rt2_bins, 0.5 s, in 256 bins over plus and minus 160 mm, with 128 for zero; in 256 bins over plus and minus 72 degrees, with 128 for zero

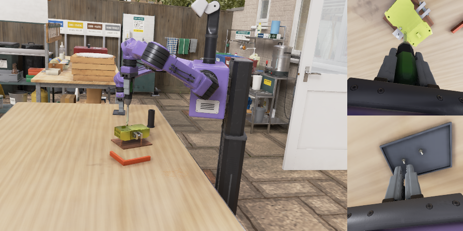R 570 -393 789, -5 0 -100, 5 -100 0, 9. L 428 112 1017, 0 0 -100, 26 97 0, 32. Base. Camera 132 1656 1320, 4 -97 -25, -100 -6 7

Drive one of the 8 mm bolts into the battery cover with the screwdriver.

0 129 128 120 128 128 129 230 128 128 128 128 128 128 184 128 128 128
